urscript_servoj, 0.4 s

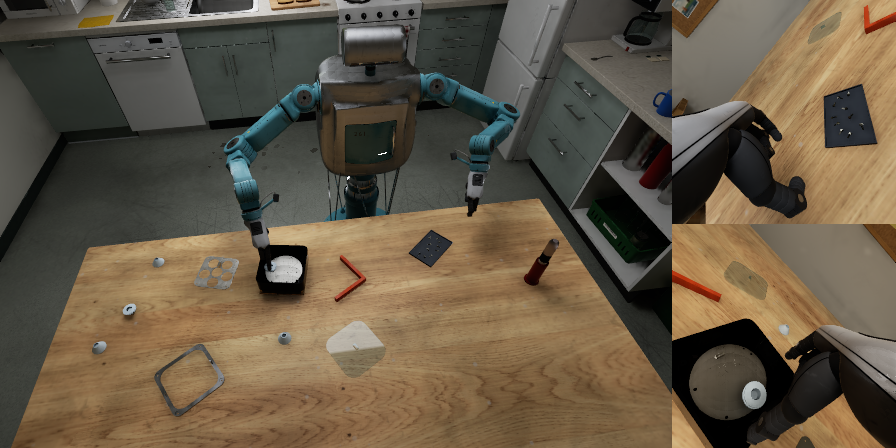R joints 44 59 -24 91 61 -66 9, 569 -424 884, -1 3 -100, 100 10 -1, 69, tips 15 -12 123, 15 101 125, 7 44 74. L joints 40 66 -33 125 53 -69 33, 480 290 899, 1 0 -100, -97 26 -1, 37, tips 15 -11 114, 15 -83 115, 6 -44 74. Torso joints 253. Base. Camera 1377 -274 1902, -66 7 -75, 13 99 -3
servoj([0.7656, 1.0317, -0.4256, 1.5856, 1.0625, -1.1574, 0.1510]) # right
rq_move(72) # right
set_thumb([0.015, -0.012, 0.123]) # right
set_index([0.015, 0.101, 0.125]) # right
set_middle([0.007, 0.044, 0.074]) # right
servoj([0.7025, 1.1570, -0.5743, 2.1865, 0.9295, -1.2086, 0.5745]) # left
rq_move(155) # left
set_thumb([0.015, -0.011, 0.114]) # left
set_index([0.015, -0.083, 0.115]) # left
set_middle([0.006, -0.044, 0.074]) # left
set_torso([0.253])
set_base([0.000, 0.000, 0.0000])

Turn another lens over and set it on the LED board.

rq_move(71) # right
set_thumb([0.016, -0.012, 0.123]) # right
set_index([0.015, 0.105, 0.124]) # right
set_middle([0.007, 0.044, 0.073]) # right
rq_move(129) # left
set_thumb([0.016, -0.002, 0.121]) # left
set_index([0.015, -0.093, 0.122]) # left
set_middle([0.006, -0.044, 0.073]) # left
